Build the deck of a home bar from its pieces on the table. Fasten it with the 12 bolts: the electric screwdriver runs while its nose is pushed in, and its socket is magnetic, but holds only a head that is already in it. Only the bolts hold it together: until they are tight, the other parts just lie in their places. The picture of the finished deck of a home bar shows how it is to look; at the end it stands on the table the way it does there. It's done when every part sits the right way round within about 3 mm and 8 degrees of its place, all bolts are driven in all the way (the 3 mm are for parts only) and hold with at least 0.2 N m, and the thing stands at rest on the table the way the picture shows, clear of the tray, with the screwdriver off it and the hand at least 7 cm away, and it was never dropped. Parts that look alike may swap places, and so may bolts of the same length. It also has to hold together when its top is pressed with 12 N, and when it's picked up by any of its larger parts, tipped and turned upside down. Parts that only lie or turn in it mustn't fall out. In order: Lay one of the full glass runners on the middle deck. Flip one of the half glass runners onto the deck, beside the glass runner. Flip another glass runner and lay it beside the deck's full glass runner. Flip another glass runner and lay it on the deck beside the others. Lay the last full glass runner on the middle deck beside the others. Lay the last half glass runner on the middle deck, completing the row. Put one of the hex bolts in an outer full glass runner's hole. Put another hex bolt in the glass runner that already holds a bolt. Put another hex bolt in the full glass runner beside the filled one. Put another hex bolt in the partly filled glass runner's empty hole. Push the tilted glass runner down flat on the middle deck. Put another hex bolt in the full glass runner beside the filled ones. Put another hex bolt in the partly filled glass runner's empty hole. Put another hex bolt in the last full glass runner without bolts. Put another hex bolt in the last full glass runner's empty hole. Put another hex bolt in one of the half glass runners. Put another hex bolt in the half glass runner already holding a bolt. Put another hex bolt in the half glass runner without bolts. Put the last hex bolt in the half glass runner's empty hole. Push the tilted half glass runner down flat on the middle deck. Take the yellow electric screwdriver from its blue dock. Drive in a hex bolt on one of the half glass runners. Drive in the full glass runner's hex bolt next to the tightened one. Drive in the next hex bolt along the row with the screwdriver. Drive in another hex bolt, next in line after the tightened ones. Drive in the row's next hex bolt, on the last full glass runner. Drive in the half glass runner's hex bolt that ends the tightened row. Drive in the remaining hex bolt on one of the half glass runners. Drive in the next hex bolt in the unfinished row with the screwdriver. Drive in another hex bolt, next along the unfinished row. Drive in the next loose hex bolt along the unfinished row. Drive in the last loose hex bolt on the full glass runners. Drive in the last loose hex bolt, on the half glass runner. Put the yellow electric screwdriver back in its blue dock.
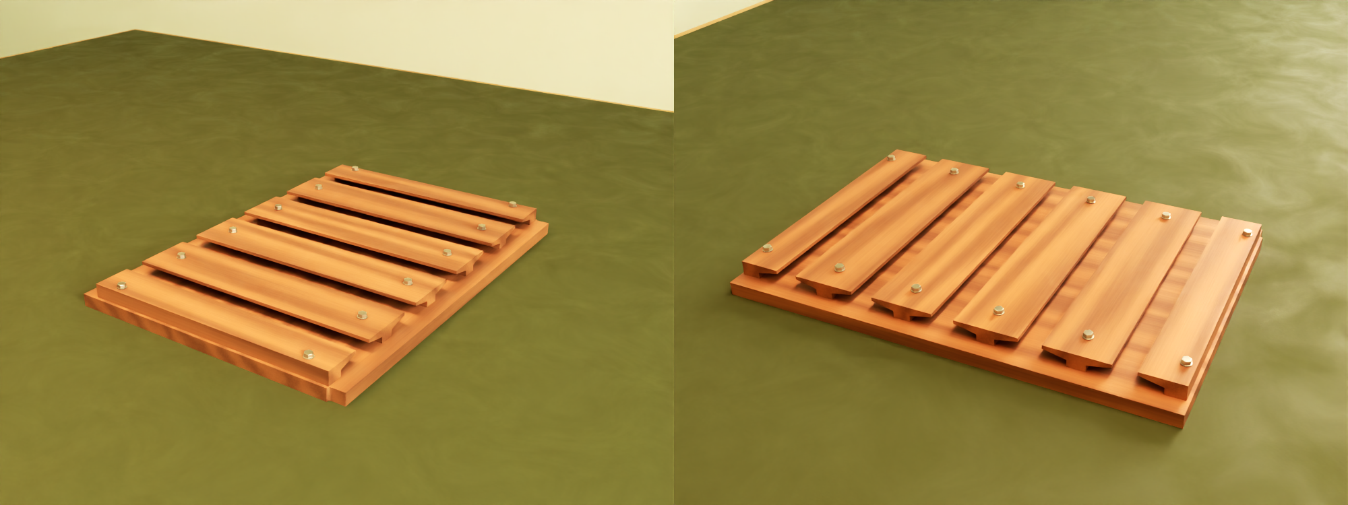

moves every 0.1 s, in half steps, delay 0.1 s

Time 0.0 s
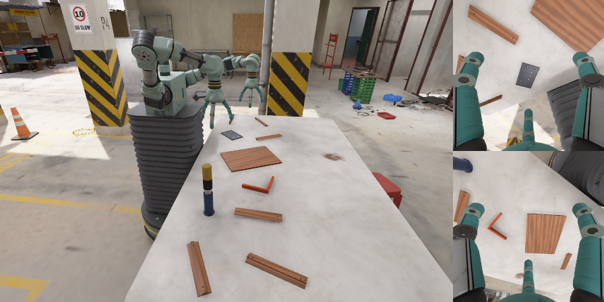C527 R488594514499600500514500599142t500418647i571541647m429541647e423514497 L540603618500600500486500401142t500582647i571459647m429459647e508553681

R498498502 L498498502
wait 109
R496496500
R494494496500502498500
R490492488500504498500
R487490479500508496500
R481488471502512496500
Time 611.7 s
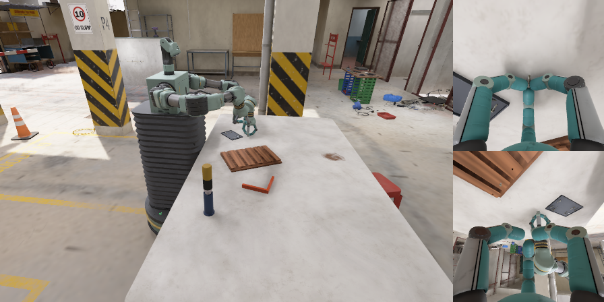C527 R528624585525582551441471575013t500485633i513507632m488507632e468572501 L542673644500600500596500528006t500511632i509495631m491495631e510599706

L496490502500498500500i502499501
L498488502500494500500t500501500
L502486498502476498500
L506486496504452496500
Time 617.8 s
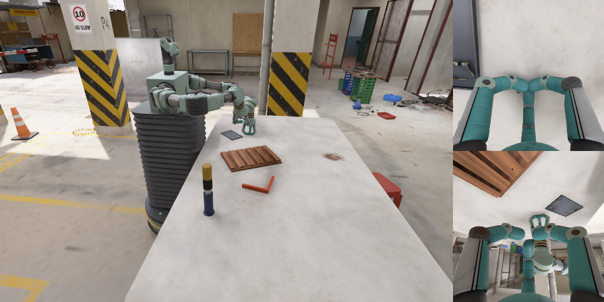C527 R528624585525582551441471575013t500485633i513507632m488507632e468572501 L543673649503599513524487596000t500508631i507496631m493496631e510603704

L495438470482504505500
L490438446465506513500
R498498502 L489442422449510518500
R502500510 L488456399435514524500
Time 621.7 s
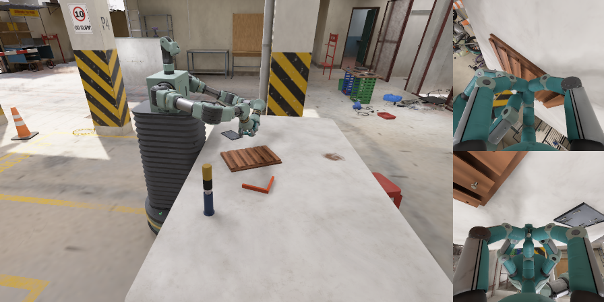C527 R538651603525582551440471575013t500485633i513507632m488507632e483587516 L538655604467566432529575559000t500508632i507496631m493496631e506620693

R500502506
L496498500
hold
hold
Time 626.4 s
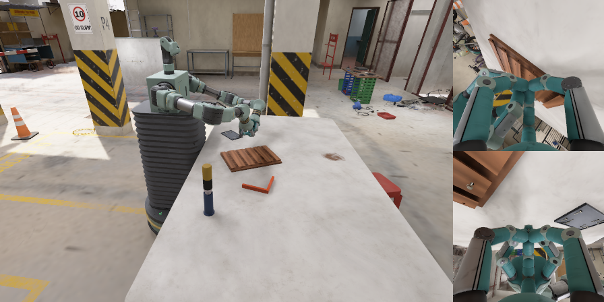C527 R538652604525582551441471575001t500491631i507504630m493504631e484588517 L538655604467566432529575559000t500508632i507496631m493497631e506620693

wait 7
Li496501498
hold
hold
Li498501499m502501499
Lt500499500i499500500m501500500
Lt500501500i501499500m499499500
Lt500503500i502499500m498498500
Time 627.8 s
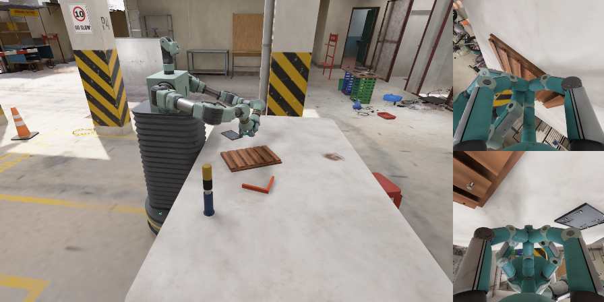C527 R538652604525582551441471575001t500491631i507504630m493504631e484588517 L538655604467566432529575559000t500508632i507497631m493497631e506620693

hold
hold
hold
Li501498501
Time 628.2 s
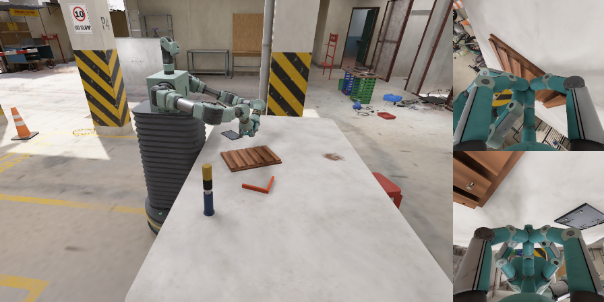C527 R538652604525582551441471575001t500491631i507504630m493504631e484588517 L538655604467566432529575559004t500511632i509496631m491497631e506620693

L498498500t500502500i503497501m497497501
R498496502 L498502502
R498494500 L500504504i503497501m496497501
R496492498t500501500 L500506506i502497501m497497501
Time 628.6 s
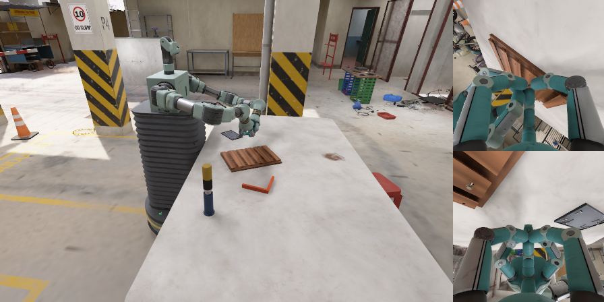C527 R538652604525582551441471575001t500491631i507504630m493504631e484588517 L538655604467566432529575559009t500513632i511495631m489495631e506620693

R494488496 L502504510
R492486492 L503498516i500499500m501500500
R492482490 L507492522m501500500
R494484490 L511484528
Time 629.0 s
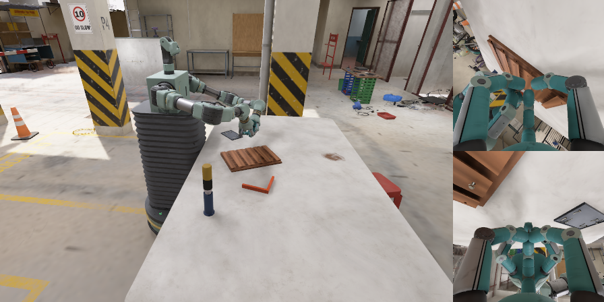C527 R538651603525582551441471575001t500491631i507504630m493504631e483588517 L539656606467566432529575559012t500513632i512493632m487493632e506620693

R494486490496500502500 L509482528500502498500t500501501i500500501m500500501e506492508
R497492486492500504500e506480504 L499486528500510494500
R497494480486500507500 L487492528500522488500e506488506
R497496472480500509500 L471500535503542478500
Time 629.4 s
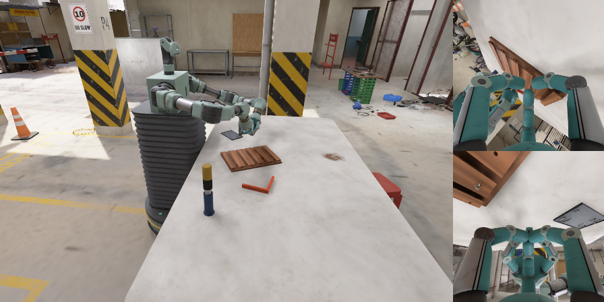C527 R537649601524583550441472576001t500491631i507504630m493504631e483586516 L540654610467566433531575558012t500514633i512493633m488493633e506619696

R497498464471500513500 L456502544503560468500
R498506456465500517500 L442504558506580458500
R498512450459500520500 L431506569506594452500
R498516444455500522500 L427504579506602446500
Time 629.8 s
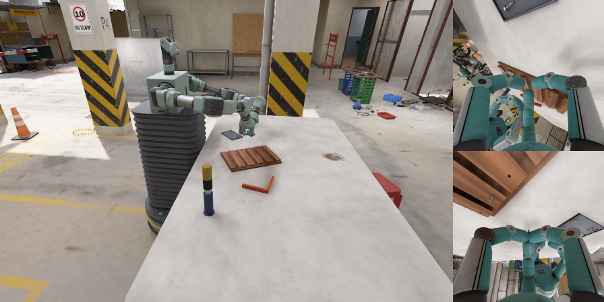C527 R537650595518591537443479579001t500491631i507504630m493504631e485579518 L533655617460574446560566546012t500514633i512493633m488493633e507615699

R500522444453500522500 L423506585506608444500
R500528448455500520500 L419506587508610442500
R502530454459500518500 L417506587508610442500
R499530462467500517500 L417506585508610442500
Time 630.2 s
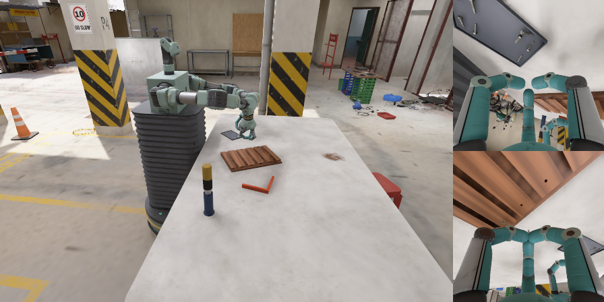C527 R537654586507599515444491583001t500491631i507504630m493504631e489573525 L522657630461588471591542504012t500514633i512493633m488493633e508607706

R499528468473500513500 L417508585508608444500
R499526478482500509500 L417510583508606446500
R499524486 L419512579508600448500
R498520494494500502500 L427514567506588456500
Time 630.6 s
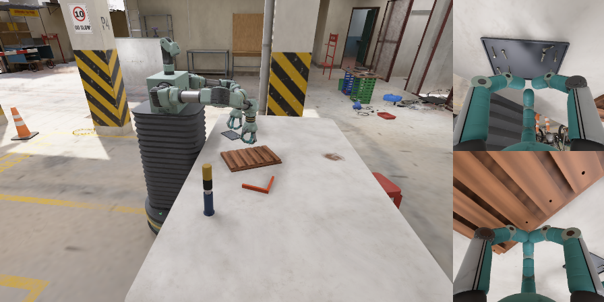C527 R537659581500600502444499583001t500491631i507504630m493504631e492572532 L511659644480598493587515453012t500514633i512493633m488493633e507598715

R498514496 L440518554503572464500
Rm503499497 L459526538503550476500
L473532525503532484500
L485536513
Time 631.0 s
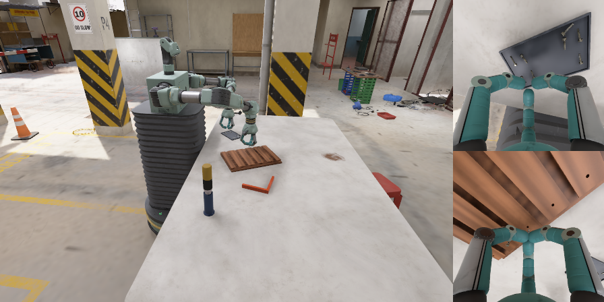C527 R537661581500600500445500583001t500491631i507504630m493504631e493573533 L502662652497600499566501425012t500514633i512493633m488493633e504595721

L494532506
L496526502
R496498500 L498518500
hold
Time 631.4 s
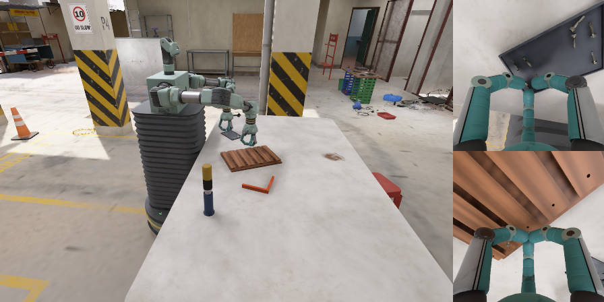C527 R537661581500600500445500583001t500491631i507504630m493504630e493574534 L502667653500600500562500422012t500514633i512493633m488493633e503597722

hold
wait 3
Ri499499499
hold
hold
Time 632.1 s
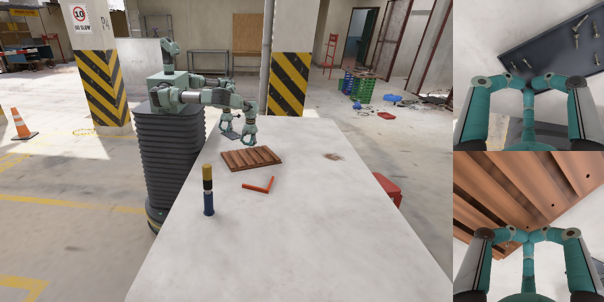C527 R537661581500600500445500583001t500491631i507504630m493504630e493574533 L502668653500600500562500422012t500514633i512493633m488493633e503598722

hold
R500504500i499499500m504499498
R502512500
R504514500
R502512500
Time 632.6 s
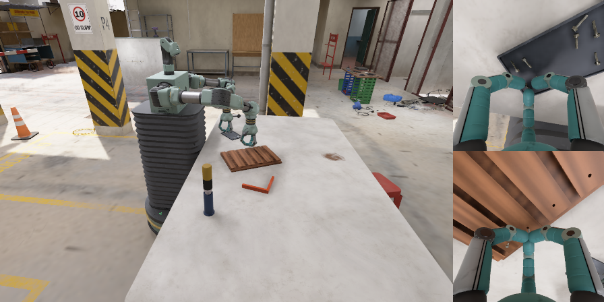C527 R537662581500600500445500583001t500491631i507504631m493504631e493574534 L502668653500600500562500422012t500514633i512493633m488493633e503598722

Rm503499497
hold
R498498500
hold
hold
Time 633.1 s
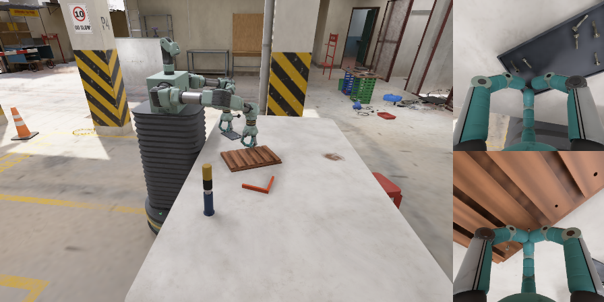C527 R538664581500600500445500583001t500491631i507504631m493504631e494575534 L502668653500600500562500422012t500514633i512493633m488493633e503598722

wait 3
R498500500
R498504500
hold
Ri498498499
hold
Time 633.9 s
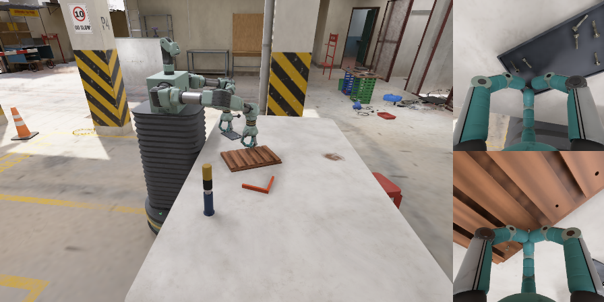C527 R538664581500600500445500583001t500491631i507504631m493504631e494576534 L502668653500600500562500422012t500514633i512493633m488493633e503598722

hold
hold
hold
hold
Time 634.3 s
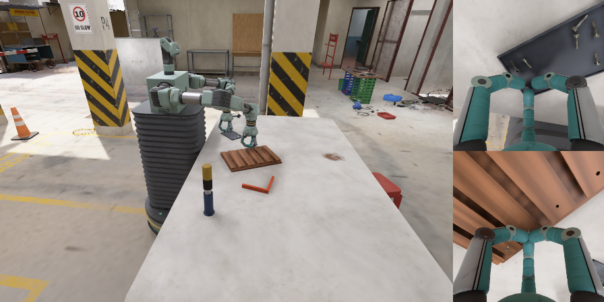C527 R538665581500600500445500583000t500491631i507504631m493504631e494576534 L502668653500600500562500422012t500514633i512493633m488493633e503598722

hold
R498498500
R498500500
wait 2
Rt500502500i498499499m501498500
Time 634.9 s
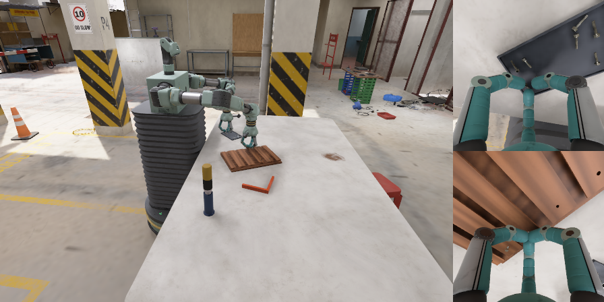C527 R538665581500600500445500583000t500491631i507503631m494504630e494576534 L502668653500600500562500422012t500514633i512493633m488493633e503598722

Rt500502499m501498500
Rt500503498i497499498m502498499
Rt500503498i496498498m504498498
Rt500503498i495498497m504497497
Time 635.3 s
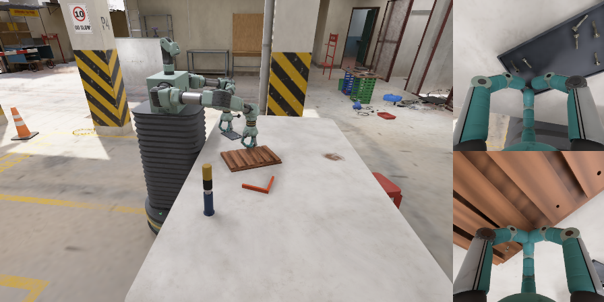C527 R538665581500600500445500583000t500493631i506503630m494503630e494576534 L502668653500600500562500422012t500514633i512493633m488493633e503598722

Rt500504498m505497497
Rt500505498i494497496m506497496
Rt500505497i493497495m506496495
Rt500505497m507496495
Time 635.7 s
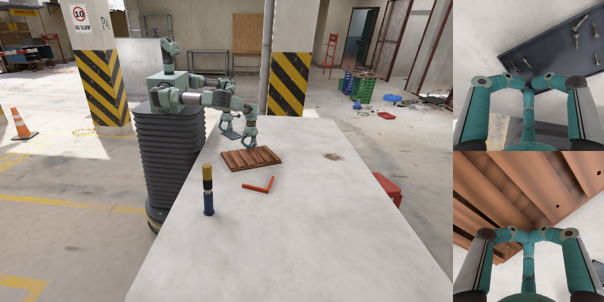C527 R538665581500600500445500583000t500494631i506503631m495504631e494576534 L502668653500600500562500422012t500514633i512493633m488493633e503598722

Rt500505497i493496495
hold
hold
R496498498m507495495
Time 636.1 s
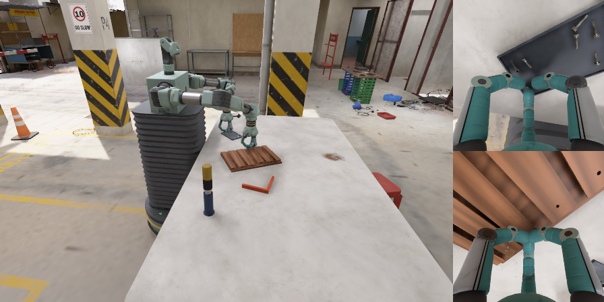C527 R538665581500600500445500583000t500494631i506503631m495504631e494576534 L502668653500600500562500422012t500514633i512493633m488493633e503598722

hold
Rt500505497
Ri492496494
Rt500506496
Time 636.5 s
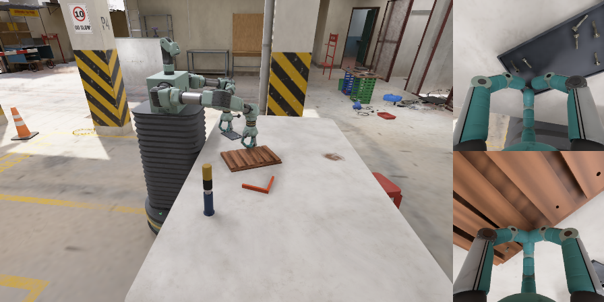C527 R538665581500600500445500583000t500494632i506503631m495503631e494576534 L502668653500600500562500422012t500514633i512493633m488493633e503598722

Rm508495494
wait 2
R498494500
R498492500
R498486500
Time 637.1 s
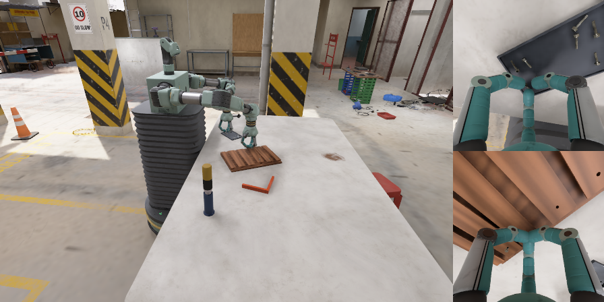C527 R538665581500600500445500583000t500494632i506503632m495503631e494576534 L502668653500600500562500422012t500514633i512493633m488493633e503598722

R498484500
R496480500
R496480500
R496482498
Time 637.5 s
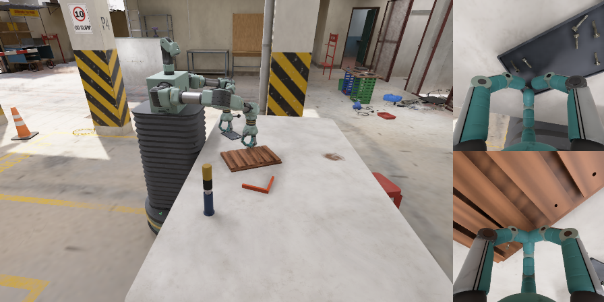C527 R537663581500600500445500583000t500494632i506503632m495503631e493575534 L502668653500600500562500422012t500514633i512493633m488493633e503598722

hold
hold
R498496500
hold
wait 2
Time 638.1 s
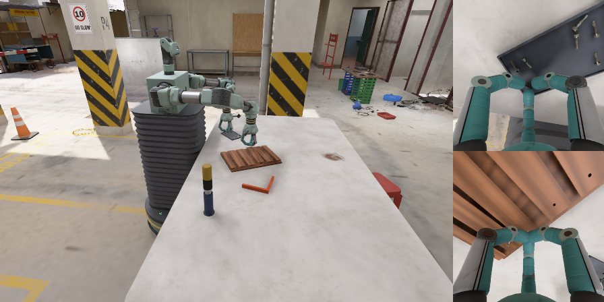C527 R537661581500600500445500583000t500494632i506503632m495503631e493574534 L502668653500600500562500422012t500514633i512493633m488493633e503598722

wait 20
R498494500
R498490500
R496486500
R496484504
R494482508
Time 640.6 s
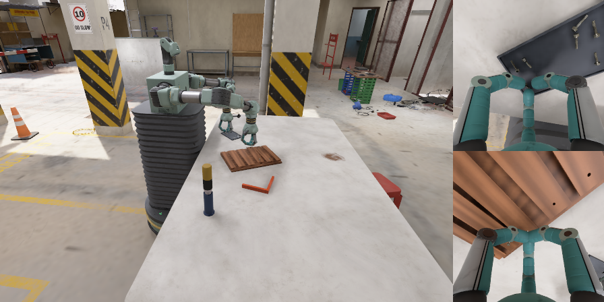C527 R538661581500600500445500583000t500494632i506503632m495503631e493573534 L502668653500600500562500422012t500514633i512493633m488493633e503598722

R491482516
R489482526
R485484537
R482486547
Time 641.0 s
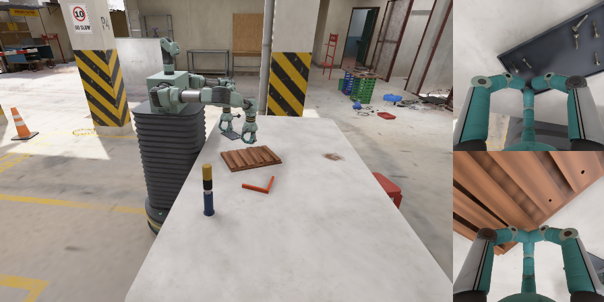C527 R537658583500600500445500583000t500494632i506503632m495503631e493572534 L502668653500600500562500422012t500514633i512493633m488493633e503598722

R478488559
R473492567
R471496571
R473502569
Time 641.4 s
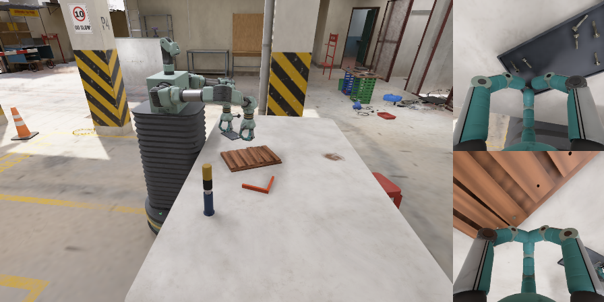C527 R534657591500600500445500583000t500494632i506503632m495503631e495571539 L502668653500600500562500422012t500514633i512493633m488493633e503598722

R476508563
R478514553
R482520541
R485524533
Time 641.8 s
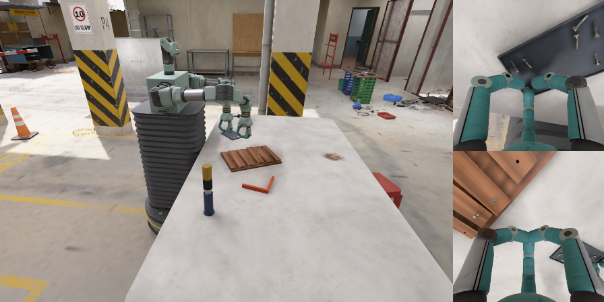C527 R531658601500600499445500583000t500494632i506503632m495503631e497572545 L502668653500600500562500422012t500514633i512493633m488493633e503598722

R489530522
R493534514
R496534506
R498532500
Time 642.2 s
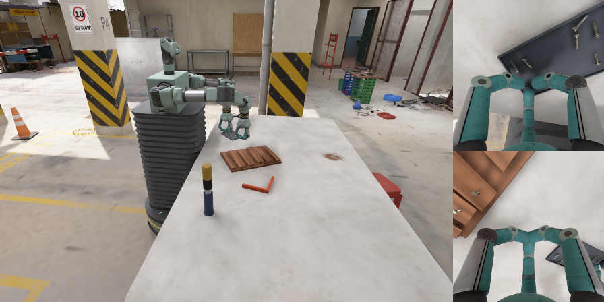C527 R529662605500600500445500583000t500494632i506503632m495503631e498575549 L502668653500600500562500422012t500514633i512493633m488493633e503598722

R498526498
R498522498
R498516500
R498512500
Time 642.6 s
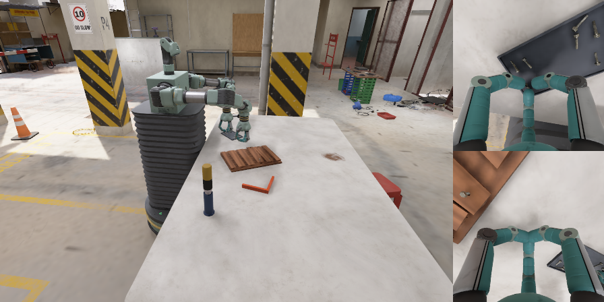C527 R529667605500600500445500583000t500494632i506503632m495503631e499578549 L502668653500600500562500422012t500514633i512493633m488493633e503598722

hold
hold
hold
hold
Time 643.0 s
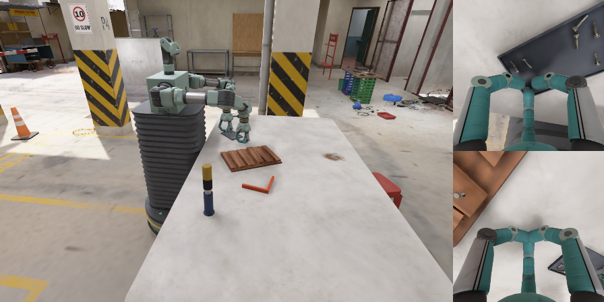C527 R529669606500600500445500583000t500494632i506503632m495503631e499580550 L502668653500600500562500422012t500514633i512493633m488493633e503598722

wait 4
R496500498
R498502496
R500502492
R500502490
R502502490
R500502490
